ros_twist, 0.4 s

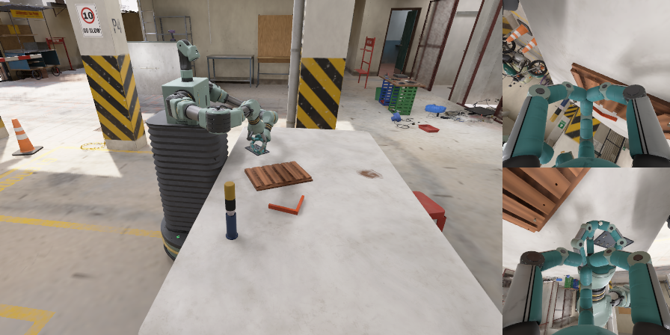R 442 -83 163, 17 49 -86, -69 68 26, 13, tips 0 -15 132, 12 7 132, -13 7 133. L 424 -69 72, -24 -68 -69, 44 56 -70, 0, tips 0 8 131, 7 -3 131, -7 -4 131. Base. Camera 585 -1430 702, -13 88 -47, 99 14 0

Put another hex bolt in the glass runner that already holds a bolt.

right_twist: {linear: {x: -0.007, y: 0.024, z: -0.033}, angular: {x: 0.05, y: -0.02, z: -0.01}}
right_gripper: {position: 0.013}
right_thumb: {thumb_x: 0.000, thumb_y: 0.000, thumb_z: 0.000}
right_index: {index_x: 0.000, index_y: 0.000, index_z: 0.000}
right_middle: {middle_x: 0.000, middle_y: 0.000, middle_z: 0.000}
left_twist: {linear: {x: 0.005, y: -0.004, z: 0.004}, angular: {x: 0.02, y: 0.18, z: 0.17}}
left_gripper: {position: 0.000}
left_thumb: {thumb_x: 0.000, thumb_y: 0.000, thumb_z: 0.000}
left_index: {index_x: 0.000, index_y: 0.000, index_z: 0.000}
left_middle: {middle_x: 0.000, middle_y: 0.000, middle_z: 0.000}
cmd_vel: {linear: {x: 0.000, y: 0.000}, angular: {z: 0.000}}
